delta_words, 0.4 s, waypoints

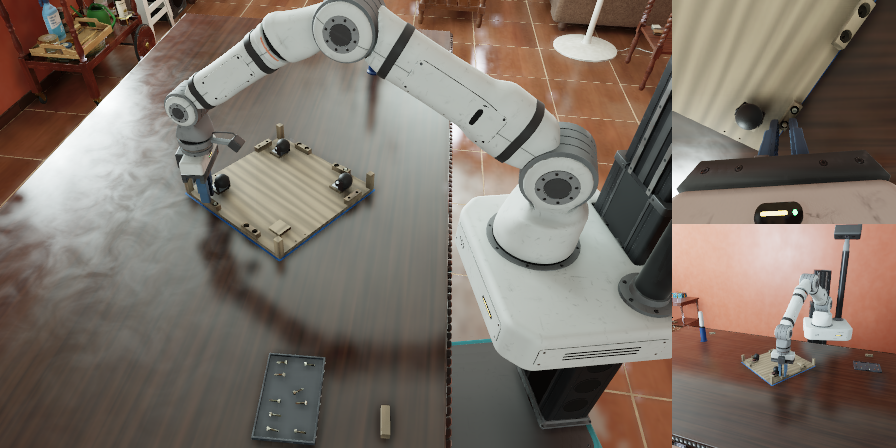R -281 741 889, 0 100 0, -9 0 -100, 14. Base. Camera 776, 0 68 73, 100 0 0

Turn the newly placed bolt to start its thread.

R right 1 up 1 close 5 B500500500
